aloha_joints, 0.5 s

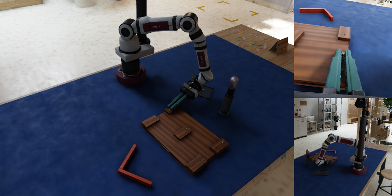R joints -36 70 91 -87 100 -49, 357 9 40, 9 -95 -30, -99 -11 3, 6. Camera 923 -510 741, -63 42 -65, 55 83 1
[-0.621, 1.215, 1.592, -1.519, 1.744, -0.860, 0.08]

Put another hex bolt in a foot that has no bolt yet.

[-0.621, 1.215, 1.592, -1.519, 1.744, -0.860, 0.26]
